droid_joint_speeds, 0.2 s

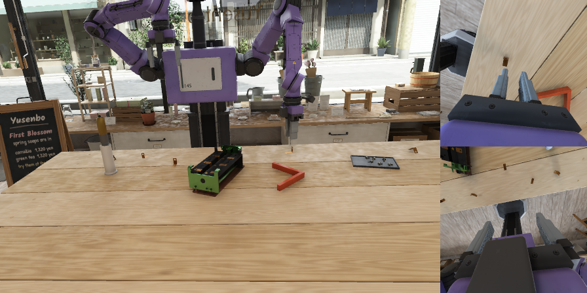R joints 149 38 72 112 101 115 -150, 343 -102 377, -1 0 -100, 0 -100 0, 94. L joints 158 27 -14 122 -25 -38 -58, 397 380 85, 0 0 -100, 96 29 0, 26. Torso joints 680. Base. Camera 1550 196 475, -93 -8 -35, -6 100 -6

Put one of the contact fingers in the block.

[0.00, -0.01, 0.00, 0.00, 0.00, 0.00, 0.00, 0.00, -0.13, 0.00, -0.08, 0.18, -0.26, 0.38, -0.11, 0.72, 0.000, 0.000, 0.000, 0.00]
